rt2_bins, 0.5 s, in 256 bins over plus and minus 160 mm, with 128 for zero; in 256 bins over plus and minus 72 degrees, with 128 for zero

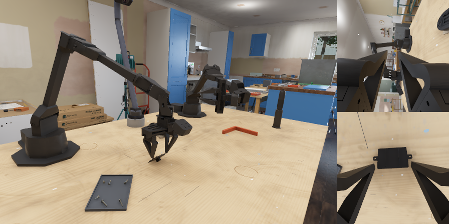R 406 -225 40, -3 -1 -100, 4 100 -1, 66. L 383 45 216, -70 -71 -1, 0 2 -100, 19. Camera 836 -689 337, -64 74 -23, 75 66 4

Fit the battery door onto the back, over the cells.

0 127 128 120 128 128 128 3 128 128 128 128 128 128 180
